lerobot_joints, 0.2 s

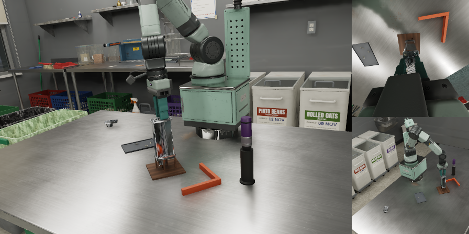R joints 38 35 46 123 -40 37 -109, 396 -26 206, 1 3 -100, 58 81 3, 27. Camera 1164 505 480, -81 -50 -29, -50 86 -9
{"j1.pos": 37.8, "j2.pos": 35.2, "j3.pos": 46.4, "j4.pos": 122.8, "j5.pos": -39.7, "j6.pos": 37.4, "j7.pos": -108.5, "grip.pos": 28}

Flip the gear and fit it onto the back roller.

{"j1.pos": 37.6, "j2.pos": 35.3, "j3.pos": 46.2, "j4.pos": 122.9, "j5.pos": -39.9, "j6.pos": 37.2, "j7.pos": -108.4, "grip.pos": 18}
